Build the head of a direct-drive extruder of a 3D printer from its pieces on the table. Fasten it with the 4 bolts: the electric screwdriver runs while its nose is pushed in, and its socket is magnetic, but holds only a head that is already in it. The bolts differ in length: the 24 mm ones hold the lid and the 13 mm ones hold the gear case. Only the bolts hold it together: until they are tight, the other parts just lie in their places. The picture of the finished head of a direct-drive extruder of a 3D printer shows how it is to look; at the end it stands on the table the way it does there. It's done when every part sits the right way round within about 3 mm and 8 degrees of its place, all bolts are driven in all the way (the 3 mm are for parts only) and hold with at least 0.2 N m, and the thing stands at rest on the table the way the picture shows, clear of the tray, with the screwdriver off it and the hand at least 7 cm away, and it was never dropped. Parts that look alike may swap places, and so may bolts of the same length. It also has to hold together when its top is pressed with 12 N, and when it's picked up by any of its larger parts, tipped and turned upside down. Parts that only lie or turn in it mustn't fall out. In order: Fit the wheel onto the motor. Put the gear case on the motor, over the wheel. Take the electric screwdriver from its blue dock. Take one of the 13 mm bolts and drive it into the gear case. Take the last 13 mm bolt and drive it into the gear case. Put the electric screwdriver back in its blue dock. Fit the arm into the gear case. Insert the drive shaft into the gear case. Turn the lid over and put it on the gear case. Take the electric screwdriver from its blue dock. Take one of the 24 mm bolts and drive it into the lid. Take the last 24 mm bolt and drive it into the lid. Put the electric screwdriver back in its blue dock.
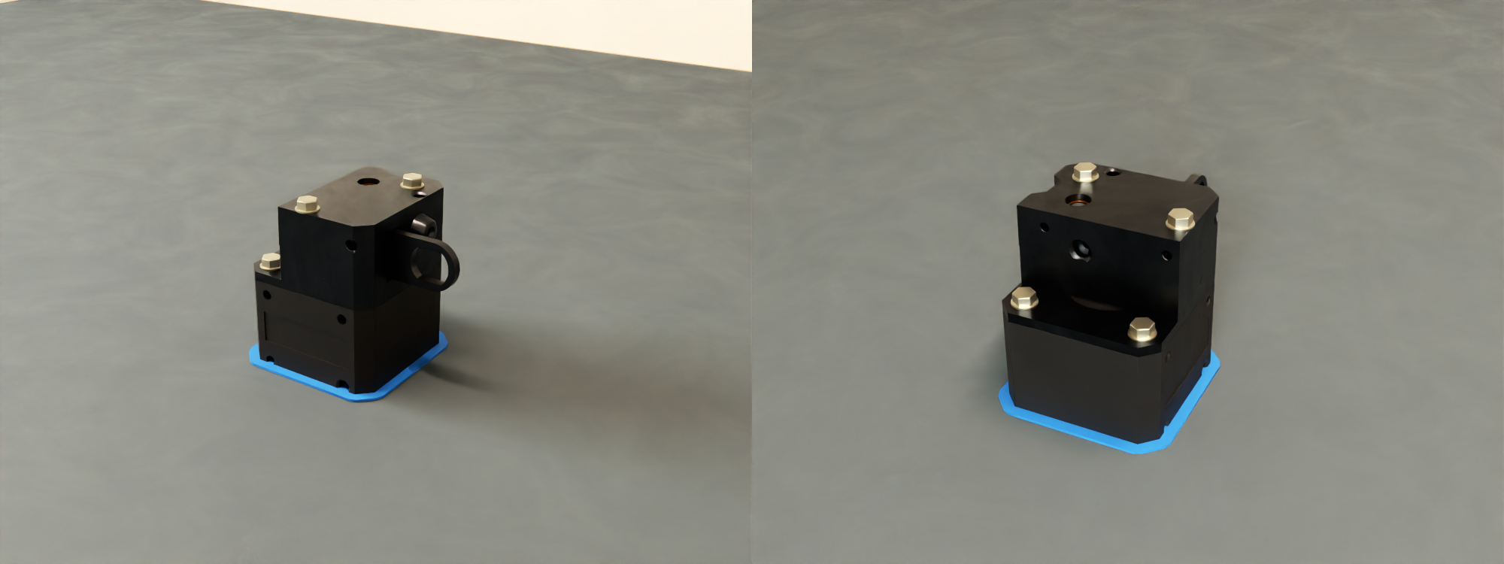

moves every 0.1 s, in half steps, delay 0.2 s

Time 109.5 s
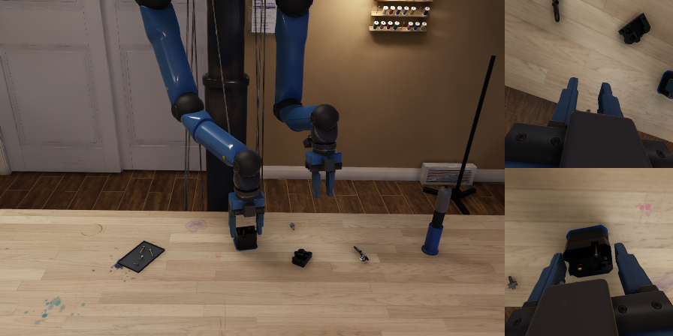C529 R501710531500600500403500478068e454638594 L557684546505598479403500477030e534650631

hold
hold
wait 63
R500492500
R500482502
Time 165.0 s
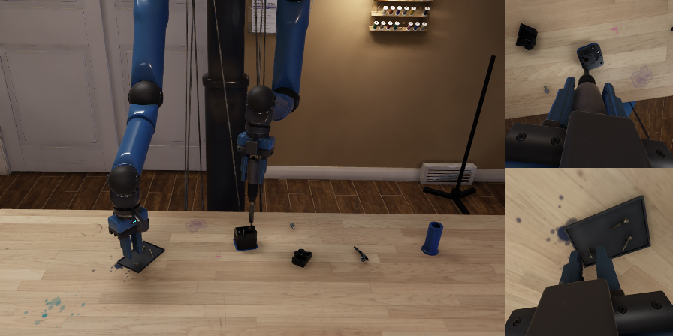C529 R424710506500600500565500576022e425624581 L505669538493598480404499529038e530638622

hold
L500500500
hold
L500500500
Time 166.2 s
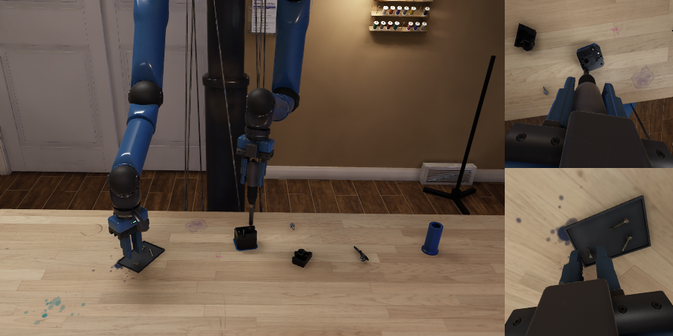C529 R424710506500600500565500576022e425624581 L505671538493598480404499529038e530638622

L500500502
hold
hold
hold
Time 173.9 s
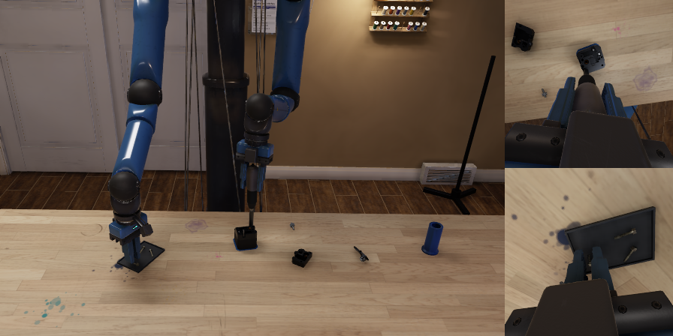C529 R424716506499600500555500584012e425622579 L505675538493598479404500529037e530638623

R500510500
R500506500
hold
hold
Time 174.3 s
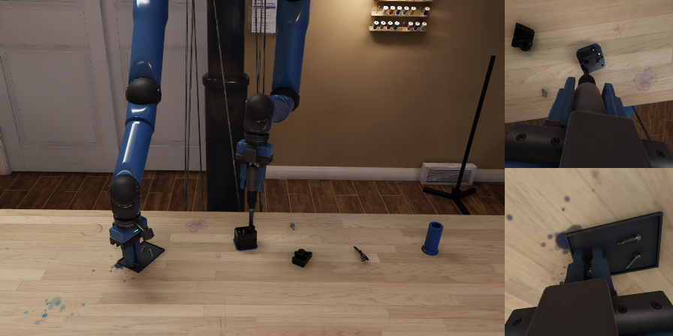C529 R424718506499600500553500585012e425620576 L505675538493598479404500529037e530638623

R500502498500500500488
hold
hold
hold
hold
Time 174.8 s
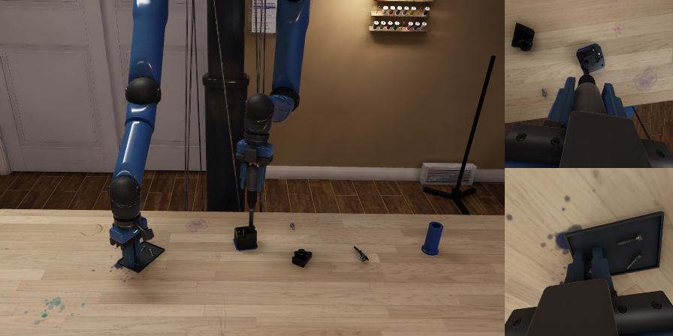C529 R424718506499600500553500585008e425620575 L505675538493598479404500529037e530638623

hold
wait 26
R500500500
R502490500 L500504502
R502478500 L500496502
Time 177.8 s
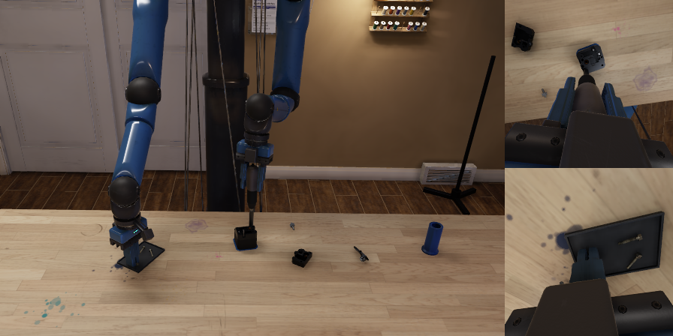C529 R424718506499600500553500585003e425620575 L505675538493598479404500529037e530638623

R509468507495498495500 L500482502
R521460515489494486500 L500470502
R537464528483486474500 L500454502
R554470539479478463500 L499450504
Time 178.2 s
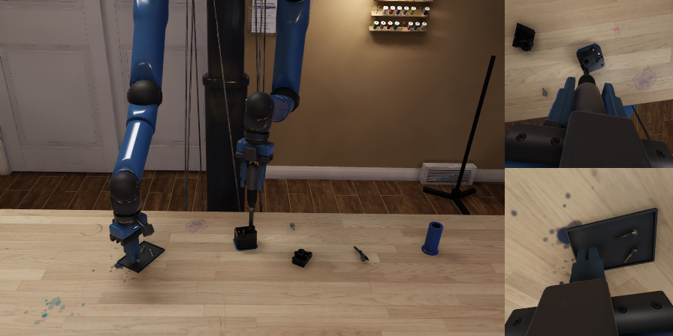C529 R424714506501600499553501585003e425624581 L505673537493598480404499529037e530639623

R563474548478474457500 L489450504497500505500
R566474552478472455500 L476452504494504511500
R568474553480472453500 L457456509488508522500
R570472553480472453500 L438460515484510535500
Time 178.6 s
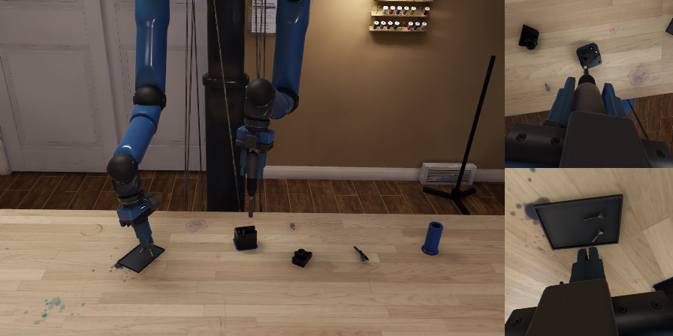C529 R435707514526596487540502592003e424634600 L504663538492597479404498529037e529638620

R568468551480472453500 L430462518486510539500
R564466552480474453500 L430464520488510537500
R558468551478478455500 L440476516491508530500
R553472546480482457500 L453490510494506523500
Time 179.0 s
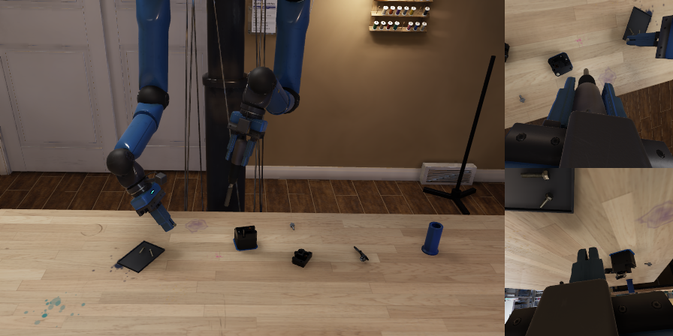C529 R450701526560578483520506598003e424637614 L491654541469590471409480537037e531639625

R543480535484486466500 L468504505
R528486523490492477500 L484514501499500504500
R514492512496496489500 L494510499500500502500
hold
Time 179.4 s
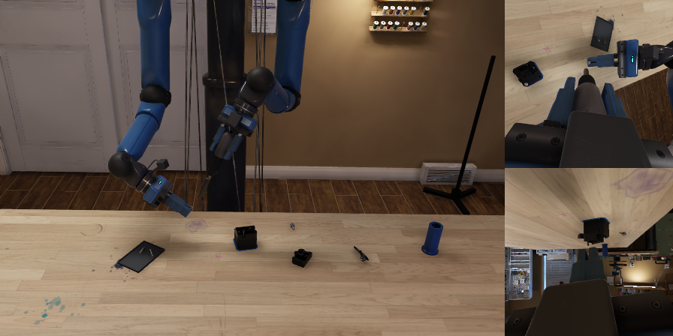C529 R461695536583554483510515598003e424639621 L481652543453582468415468542037e532639629

R500500502 L500498500
hold
hold
hold
hold
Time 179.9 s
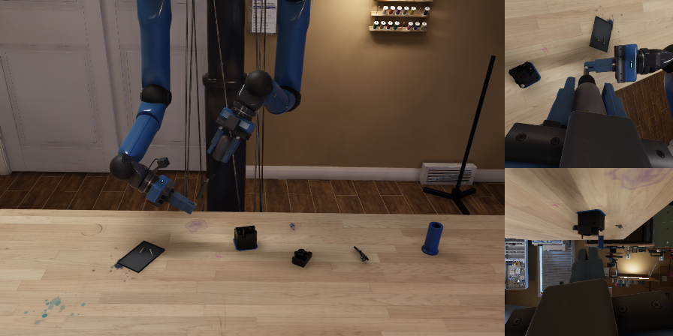C529 R463694537586549484509517598003e424639622 L480653543452582469415467542037e532639629

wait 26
L498500498
L495504495
L495506495
R500498500 L498506498
L498504500
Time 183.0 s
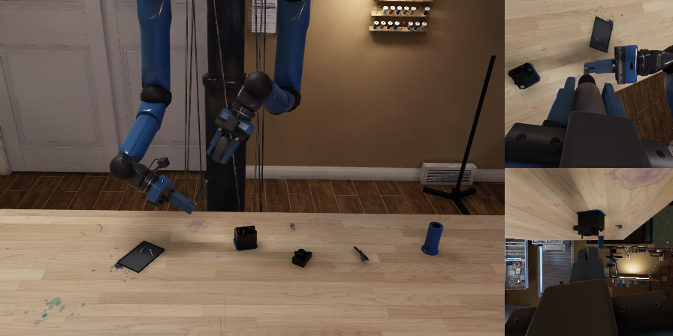C529 R463694538586549484509517598003e424639622 L479654542452582469415467542037e532639629

L498504500
L498502500
L498502502
L498504500
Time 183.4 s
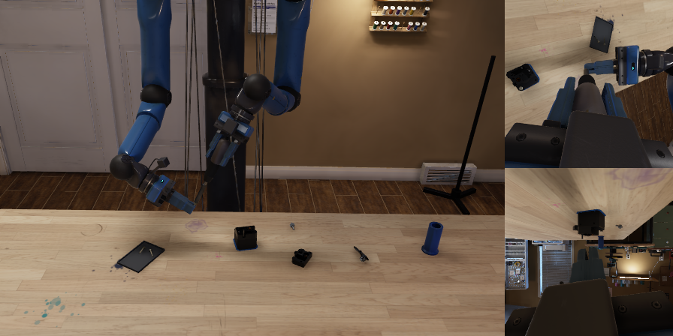C529 R463694537586549484509517598003e424639622 L479656542452582468415467542037e532639629

L498504500
R500498500498500498500 L498504500
L498506500
L496508501
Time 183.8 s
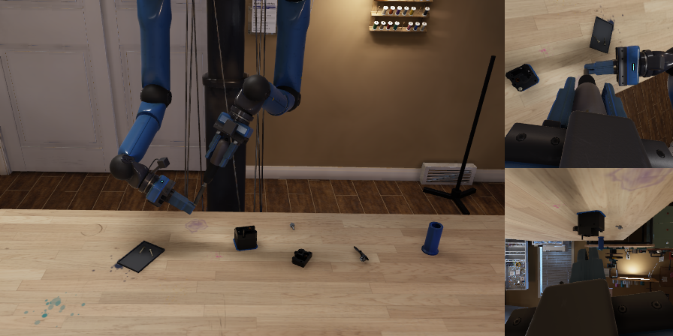C529 R463694537585549484509517598003e424639622 L478656542452582468415467542037e532639629

L496508501
R502494502 L496508501
L498508500
hold
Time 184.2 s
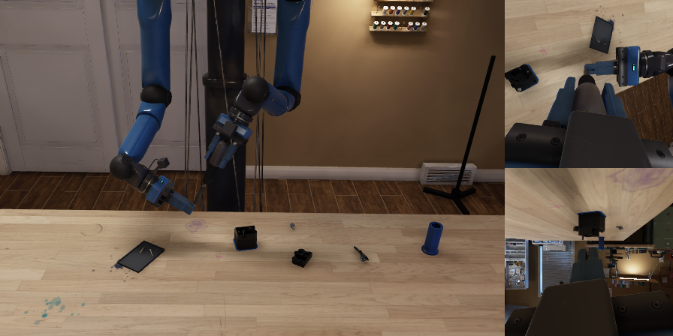C529 R462694537585549483509517598002e424639622 L478657541452582468415467542037e532639629

L498504502
hold
L496504501
L496504499
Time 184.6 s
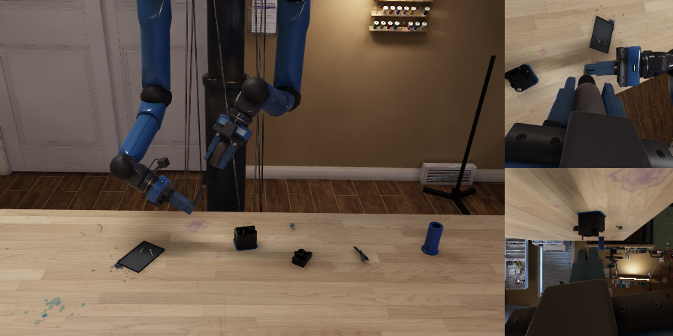C529 R462694538585549483509517598002e424639622 L478658541452582468415467542037e532639629

L498502498
hold
L500504498
L500504500
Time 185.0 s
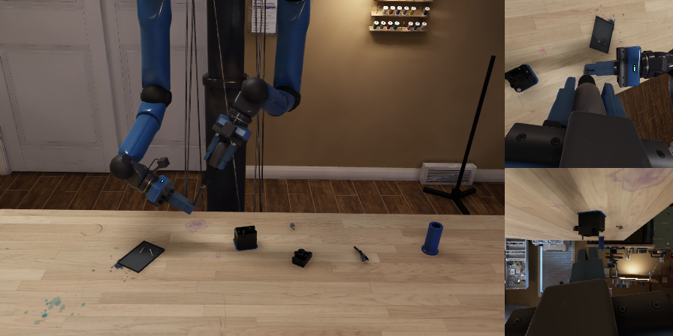C529 R462694537585549483509518598003e424639622 L477658541452582469415467542037e532639629

L500504502
hold
L498504502
hold
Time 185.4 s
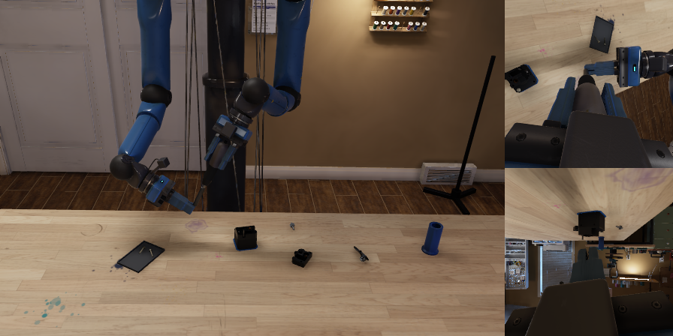C529 R462694538585549483509517598002e424639622 L478658541452582468416467542037e532639629

L498504500
hold
hold
L498502500
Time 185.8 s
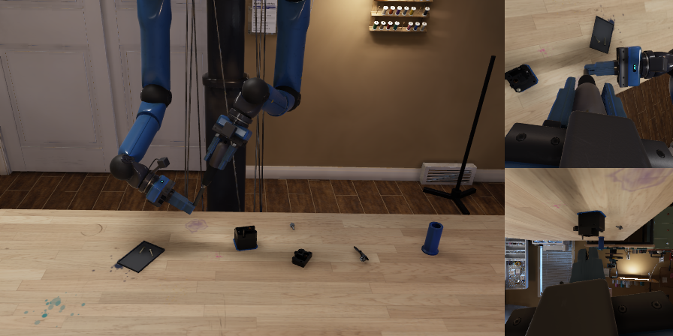C529 R462694538585549483509518598002e424639622 L478658541452582468415467542037e532639629

L500500500
L500498500
L500498502
L500498502
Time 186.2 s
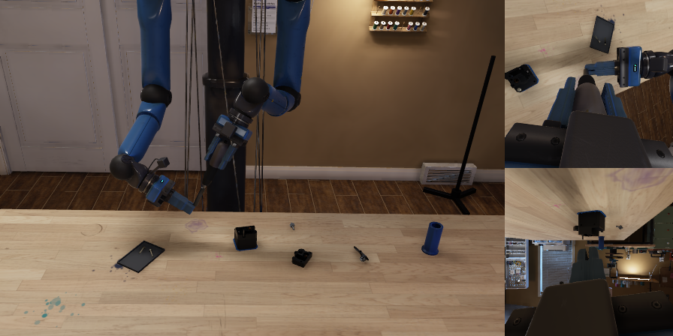C529 R462694538585549483509518598003e424639622 L478658541452582468415467542037e532639629

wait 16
R500498500500500500514
R500498500500500500511
hold
hold
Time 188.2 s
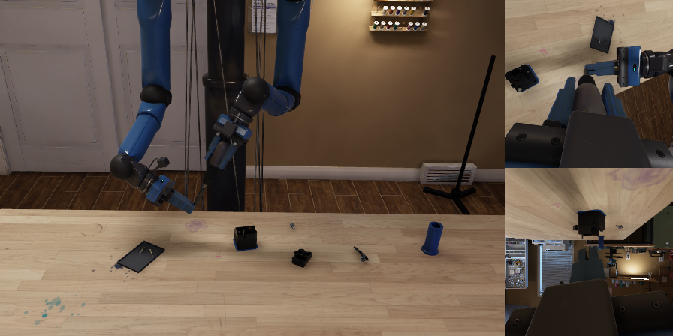C529 R463694537586549483509517598003e424639622 L478658541452582468415467542037e532639629

hold
hold
hold
hold
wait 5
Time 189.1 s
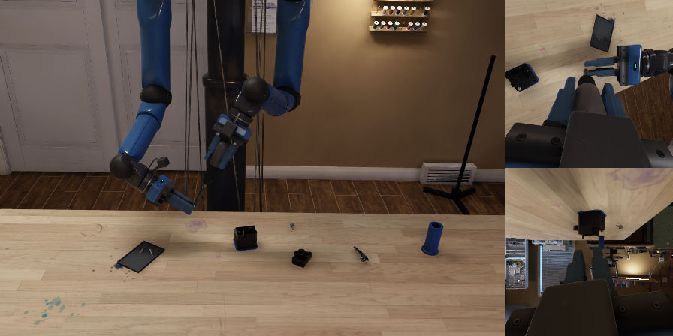C529 R462694537585549483509518598013e424639622 L478658541452582469415467542037e532639629

hold
hold
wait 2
L500498500
hold
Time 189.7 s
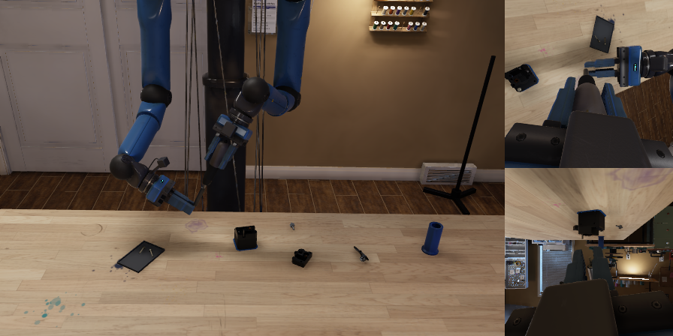C529 R463694537586549484509517598014e424639622 L478658541452582469415467542037e532639629

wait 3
R490492504 L500494502
R477484508500498500500 L502490502
R465478510492492510500 L507486503
R461476509481486520500 L511482502500500498500
R465480508473480529500 L518488499501500492500
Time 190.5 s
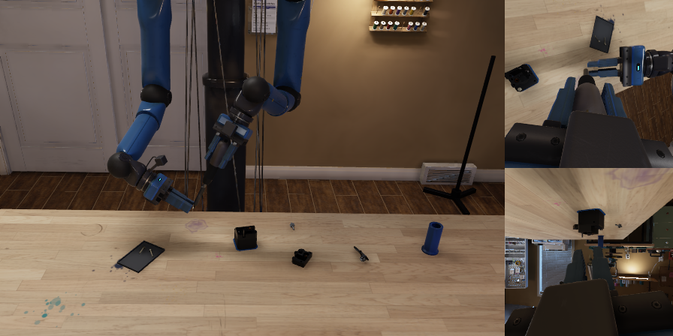C529 R460692538586549484508517598014e424639622 L478657541452582469415467542037e532639629

R469484507468474536500 L523496492502500486500
R470484505468470540500 L527504489504500479500
R470484503469468542500 L530512487506498475500
R470484503471468542500 L530514487508498474500
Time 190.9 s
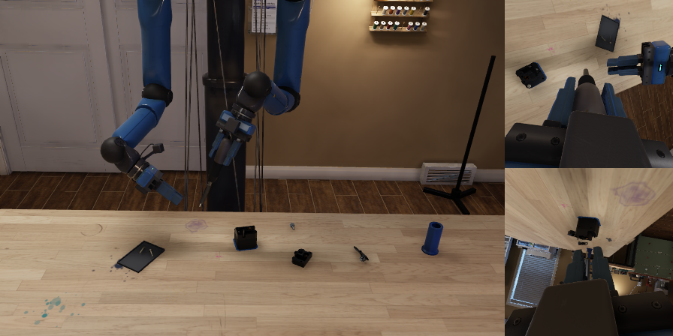C529 R452687540576563485489536592014e425639626 L482655541458585469414472542037e531639627

R468482503473468541500 L530514487508498474500
R466482504475466543500 L528512487510498476500
R464482504477466543500 L527510489510498478500
R464480504481466542500 L523514490507498481500
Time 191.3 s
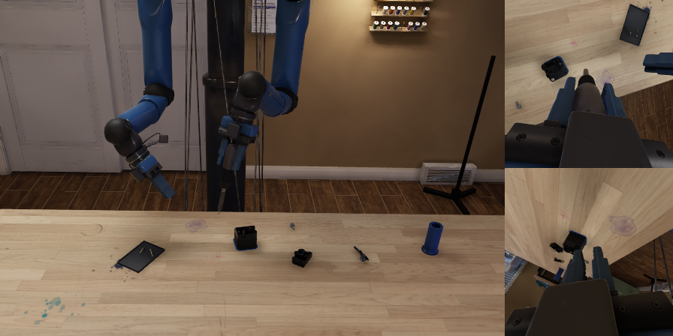C529 R445684540557581484454547575014e425639629 L489659538476593474409487539037e528638620

R464478504483464544500 L517520493505498485500
R462476505485464545500 L510520496505498491500
R462476505488464547500 L504518499
R464476504491466544500 L500518502
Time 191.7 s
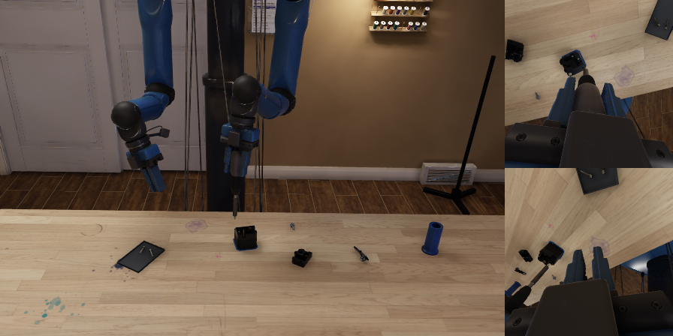C529 R437680541532593482422537551014e426639630 L493662535490598480407498537037e526637615

R464476504495468541500 L500516502
R472482503497476531500 L500512500
R482488501499484520500 L500508500
R490494502500492512500
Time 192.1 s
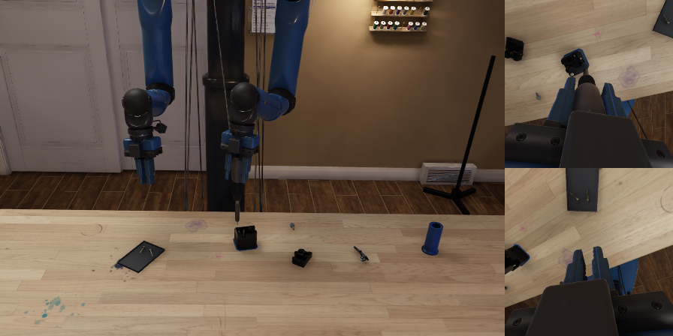C529 R429674542505598480404510526014e426639631 L494667535492598481407499537037e526637616

hold
hold
hold
hold
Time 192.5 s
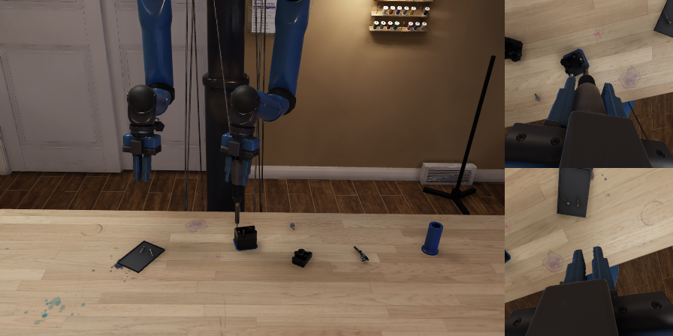C529 R426673542497598479402501518014e426639631 L494668535492598481407499537037e527637616

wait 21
L500498502
L500500502
L500504502
L500504502
L500504500
L500502500
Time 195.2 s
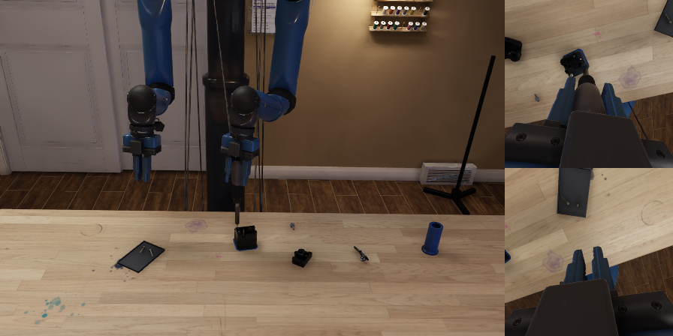C529 R426673542497598479402501519014e426639631 L494669535492598481407499537037e527637617

L500500500
L500500500
hold
L500500500
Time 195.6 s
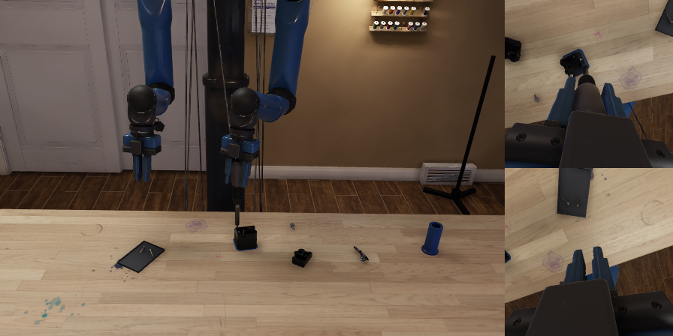C529 R426673542497598479402501519014e426639631 L494670535492598481407499537037e527637617

hold
L498500500
L498500500
L500500500
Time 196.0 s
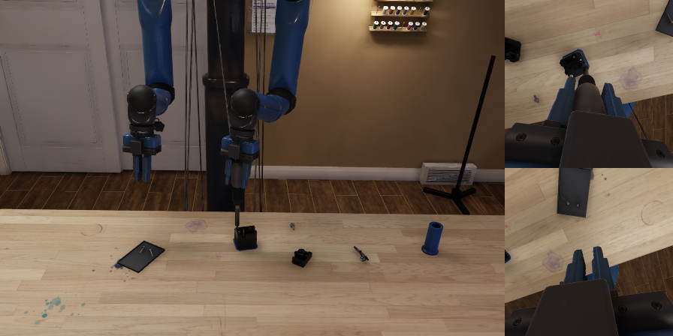C529 R426673542497598479402501519014e426639631 L494671535492598481407499537037e527637617

L500500500
L500500502
L500502502
L500502502
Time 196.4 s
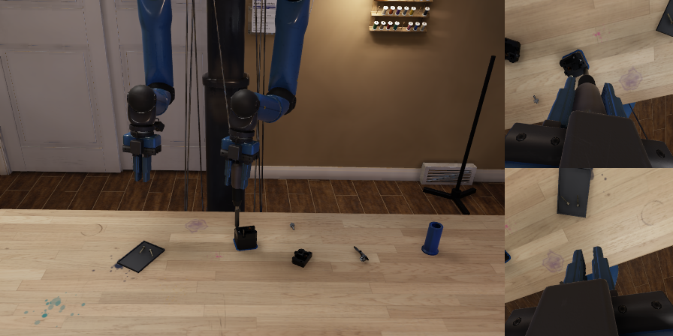C529 R426673542497598479402501519014e426639631 L494671535492598481407499537037e527637617

L500502502
hold
hold
hold
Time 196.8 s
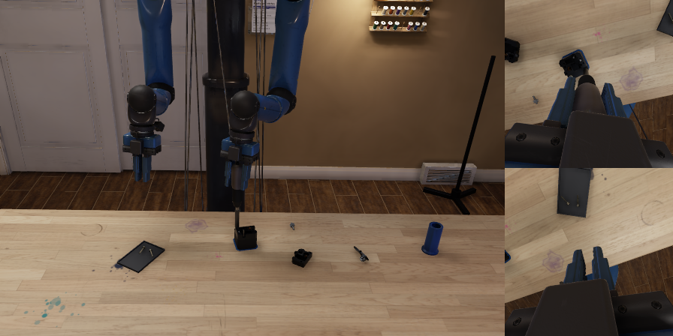C529 R426673542497598479402501519014e426639631 L494672535492598481407499537037e527637617

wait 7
L500504502
L500510502
L500512502
L500512500
hold
